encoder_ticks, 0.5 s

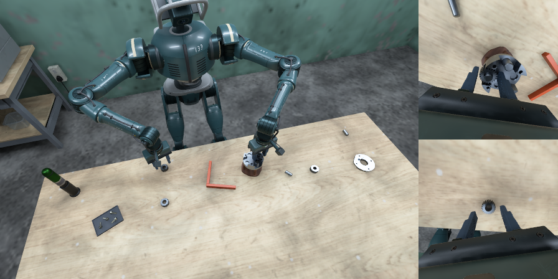R joints 93 45 -109 103 88 -73 40, 452 -204 57, 0 0 -100, 31 -95 0, 52. L joints 90 40 -101 81 92 -80 54, 533 234 85, -1 0 -100, 22 -97 0, 42. Torso joints 336. Base. Camera 1000 -50 907, -59 8 -80, 21 98 -5
3102,2563,807,3218,3048,1221,2501,52,3074,2504,898,2974,3099,1142,2661,42,336,0,0,2048

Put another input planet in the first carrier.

3096,2563,804,3218,3041,1227,2503,52,3081,2506,902,2977,3102,1133,2663,42,336,0,0,2048
